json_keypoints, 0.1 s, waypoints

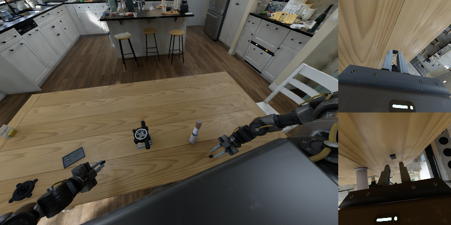R 244 -362 799, -4 74 -67, -100 -5 0, 26. L 392 258 852, 62 -36 -69, 76 8 64, 13. Base. Camera 121 -26 1486, 59 -22 -78, -35 -94 0
{"right": {"points": [248.1, -451.3, 878.8, 266.2, -360.9, 798.6, 220.8, -363.1, 798.7]}, "left": {"points": [317.4, 301.6, 935.6, 404.6, 259.4, 862.8, 379.2, 256.8, 841.5]}, "base": [0.0, 0.0, 0.000]}

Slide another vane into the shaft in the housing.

{"right": {"points": [248.0, -451.0, 878.9, 266.3, -361.0, 798.4, 220.9, -363.1, 798.5]}, "left": {"points": [340.1, 255.6, 950.2, 419.8, 209.1, 873.0, 407.3, 215.5, 858.8]}, "base": [0.0, 0.0, -0.001]}
